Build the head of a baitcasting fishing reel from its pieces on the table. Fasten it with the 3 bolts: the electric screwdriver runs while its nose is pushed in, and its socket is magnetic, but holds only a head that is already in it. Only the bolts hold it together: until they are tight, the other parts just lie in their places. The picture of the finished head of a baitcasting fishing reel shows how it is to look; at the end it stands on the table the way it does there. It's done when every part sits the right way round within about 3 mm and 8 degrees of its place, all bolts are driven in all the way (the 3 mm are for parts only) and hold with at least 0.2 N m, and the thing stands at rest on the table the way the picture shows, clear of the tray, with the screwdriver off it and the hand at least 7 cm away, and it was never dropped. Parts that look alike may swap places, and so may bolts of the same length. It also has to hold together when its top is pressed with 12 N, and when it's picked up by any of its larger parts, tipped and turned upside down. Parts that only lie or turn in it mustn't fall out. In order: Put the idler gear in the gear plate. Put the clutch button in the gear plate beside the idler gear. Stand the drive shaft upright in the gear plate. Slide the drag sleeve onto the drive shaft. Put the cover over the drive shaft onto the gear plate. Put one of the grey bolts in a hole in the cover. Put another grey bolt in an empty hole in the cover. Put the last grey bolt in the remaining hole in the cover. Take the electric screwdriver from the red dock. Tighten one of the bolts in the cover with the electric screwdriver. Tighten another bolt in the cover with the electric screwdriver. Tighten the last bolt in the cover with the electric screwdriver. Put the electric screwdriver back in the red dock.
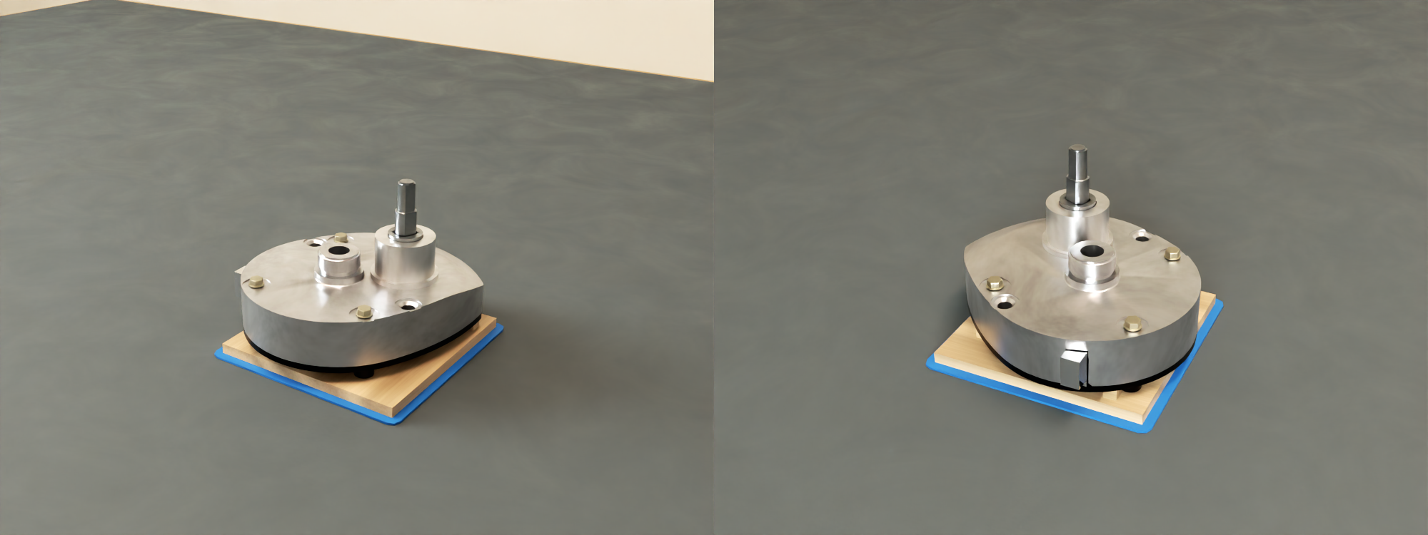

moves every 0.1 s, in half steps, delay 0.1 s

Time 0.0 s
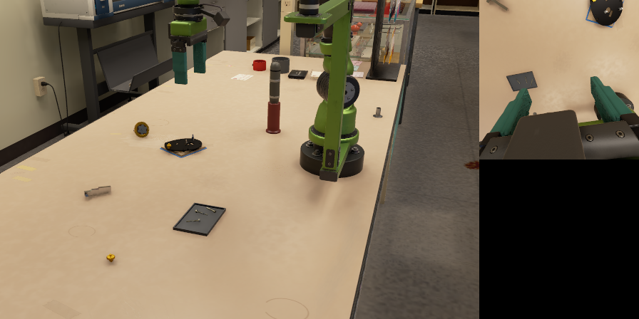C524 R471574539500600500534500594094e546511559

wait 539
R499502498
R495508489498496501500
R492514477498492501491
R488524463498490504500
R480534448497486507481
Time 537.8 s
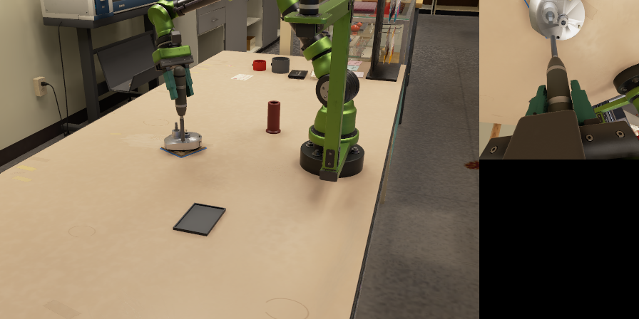C524 R461598578524590463584499554037e521526589

hold
R500510500
hold
hold
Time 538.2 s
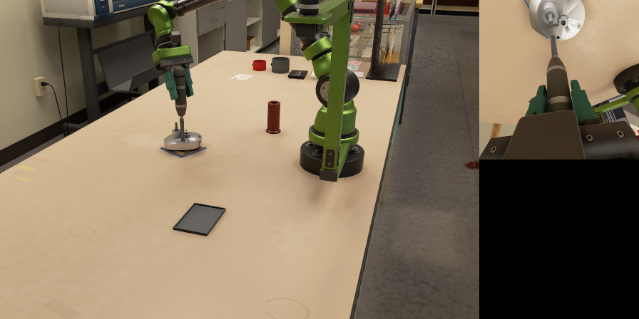C524 R461598578525590463584499554037e521526589

R501510497
hold
R502510499
R502510499
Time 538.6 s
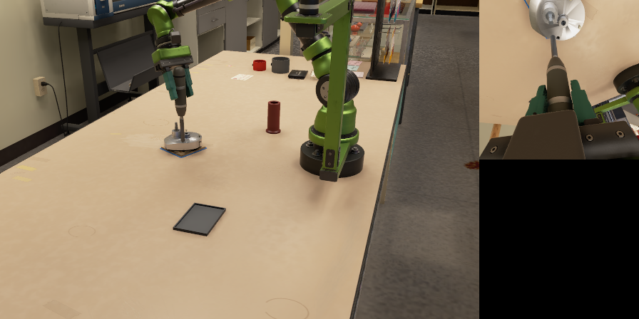C524 R461598578525590464584499554037e521526589

hold
hold
hold
R502510499
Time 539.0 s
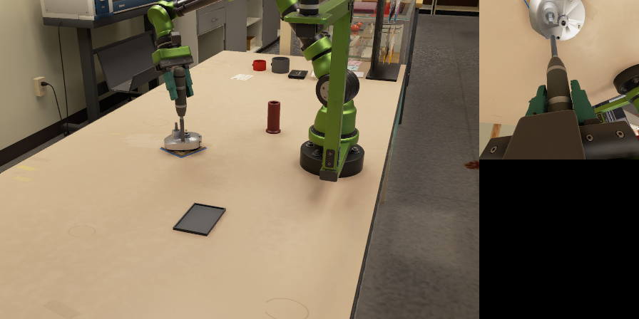C524 R461599578525590463584499554037e521526589

hold
hold
hold
R502510499
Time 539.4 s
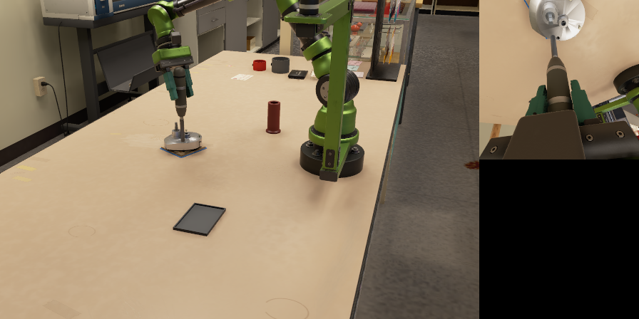C524 R461599578524590463584499554037e521526589

hold
R502510499
hold
R502510499
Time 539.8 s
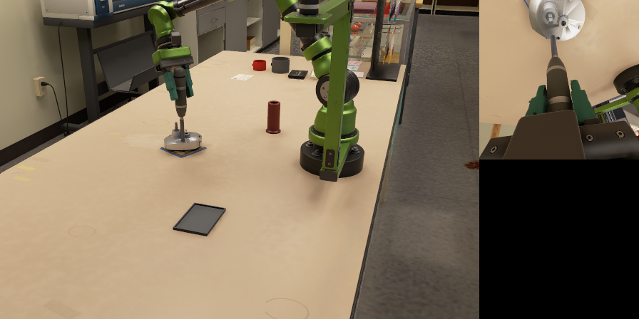C524 R461599578524590463584499554037e521526589

hold
hold
hold
hold
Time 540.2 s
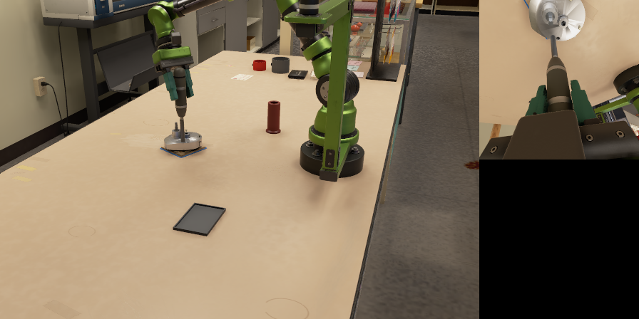C524 R461599578524590463584499554037e521526589

R502510499
hold
hold
hold
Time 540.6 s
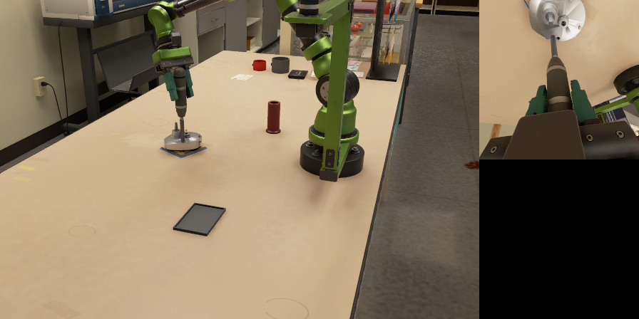C524 R461599578524590463584499554037e521526589

R502510499
hold
hold
hold
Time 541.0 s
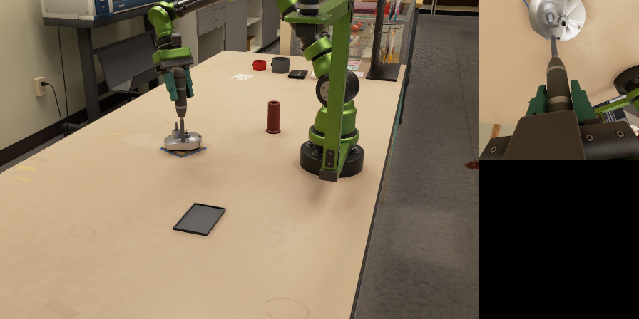C524 R461599578524590463584499554037e521526589

hold
hold
hold
R502510499
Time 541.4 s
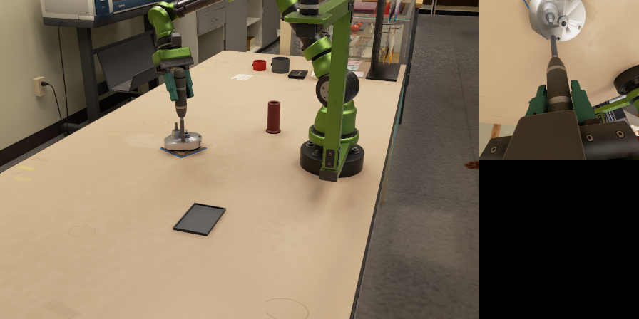C524 R461599578524590463584499554037e521526589

hold
hold
hold
hold
